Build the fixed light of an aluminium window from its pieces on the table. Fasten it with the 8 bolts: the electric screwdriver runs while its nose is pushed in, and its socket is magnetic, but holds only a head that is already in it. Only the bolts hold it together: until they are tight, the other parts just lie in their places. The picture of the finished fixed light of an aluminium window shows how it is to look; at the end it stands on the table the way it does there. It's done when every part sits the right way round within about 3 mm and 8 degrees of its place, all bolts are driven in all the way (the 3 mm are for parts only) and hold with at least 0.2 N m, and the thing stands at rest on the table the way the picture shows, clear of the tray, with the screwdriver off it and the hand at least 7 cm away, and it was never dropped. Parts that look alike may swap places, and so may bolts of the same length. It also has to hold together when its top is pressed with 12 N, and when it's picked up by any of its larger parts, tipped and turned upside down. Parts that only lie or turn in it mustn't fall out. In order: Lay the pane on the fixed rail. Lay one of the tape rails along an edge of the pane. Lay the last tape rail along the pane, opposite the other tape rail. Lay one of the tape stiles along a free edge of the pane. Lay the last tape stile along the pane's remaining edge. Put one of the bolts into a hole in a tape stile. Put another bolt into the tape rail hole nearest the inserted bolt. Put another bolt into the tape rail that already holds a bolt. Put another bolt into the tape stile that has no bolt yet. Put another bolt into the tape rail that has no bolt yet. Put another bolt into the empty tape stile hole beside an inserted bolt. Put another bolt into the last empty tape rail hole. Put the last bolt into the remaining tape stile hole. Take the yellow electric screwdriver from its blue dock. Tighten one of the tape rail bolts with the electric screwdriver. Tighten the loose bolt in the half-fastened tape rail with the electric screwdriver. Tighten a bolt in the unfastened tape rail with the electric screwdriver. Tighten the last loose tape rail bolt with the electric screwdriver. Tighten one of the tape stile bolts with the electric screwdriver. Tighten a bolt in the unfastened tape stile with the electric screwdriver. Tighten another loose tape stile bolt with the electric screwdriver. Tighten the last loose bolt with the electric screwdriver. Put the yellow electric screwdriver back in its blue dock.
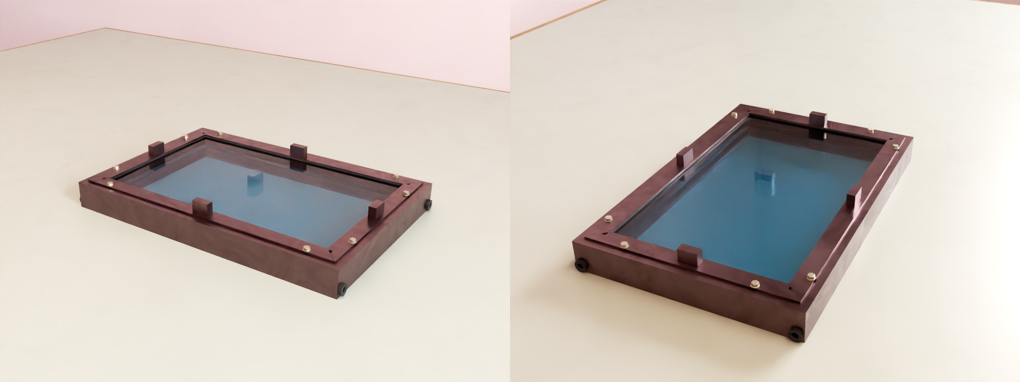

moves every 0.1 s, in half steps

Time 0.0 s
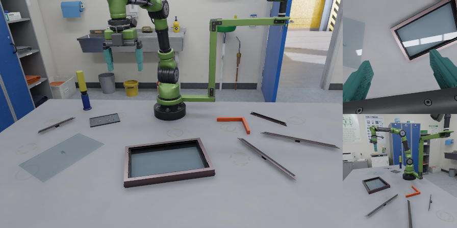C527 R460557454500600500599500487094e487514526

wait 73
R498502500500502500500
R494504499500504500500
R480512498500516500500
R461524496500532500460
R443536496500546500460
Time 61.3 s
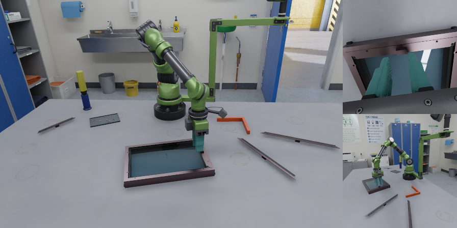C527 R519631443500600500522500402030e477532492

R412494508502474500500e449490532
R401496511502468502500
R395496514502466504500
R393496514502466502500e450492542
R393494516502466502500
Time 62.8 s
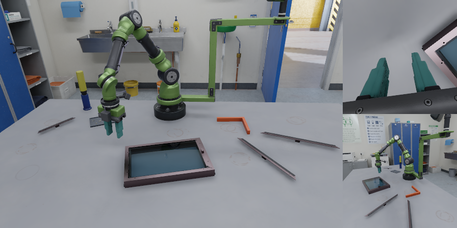C527 R436626463496600504593505464040e457524521

R407498535504464502500e498500502
R412498536504464502500e496502500
R414498536502464502500e496504496
R414498538504466502500e491506495
R412496542504466502500e489508493
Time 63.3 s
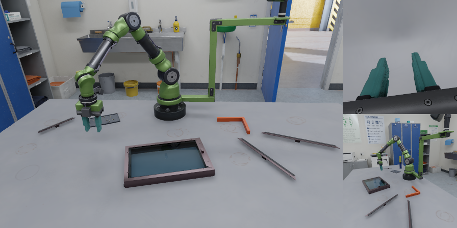C527 R411626474494600506600506496040e456525521

R413496544504464500500e487510493
R414494544504464500500e485512492
R417492546504466502500e483514492
R417490548504464502500e483514492
R419492550504464500500e479518490
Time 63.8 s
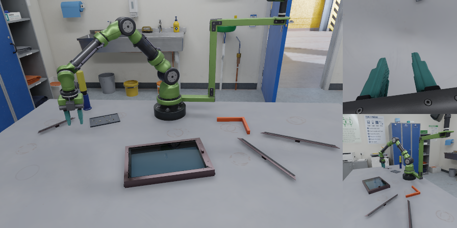C527 R388623487493599507595505530040e451528519

R423494549504466500500e477520489
R424496553504466502500e475524491
R424494555504464502500e473526493
R424492559504464500500e469530494
R426494559506464499500e465534494
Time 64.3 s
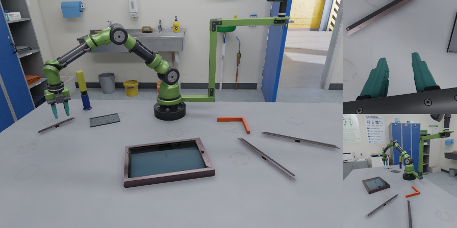C527 R367622502491599508580503560040e443535516

R430498556506466501500e464536498
R436500552504470500500e464536506
R450500542502476500500
R469504528502484500500e480522504
R483510514
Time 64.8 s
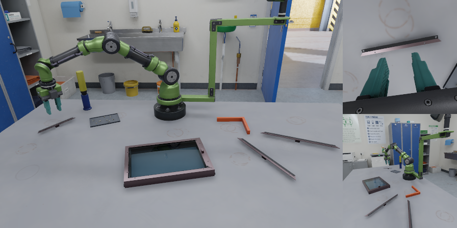C527 R354622514490599509565500576040e434545518

R492514503500498502500
R496510500
hold
hold
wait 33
R500502498
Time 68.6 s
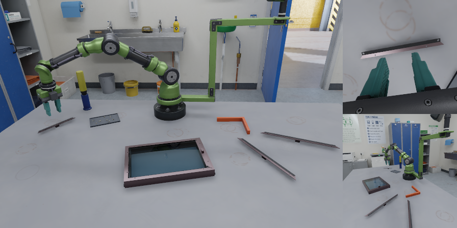C527 R353624514489599509565501576040e433546518

R502510496
R505526493
R511540491
R515548488
R515548488
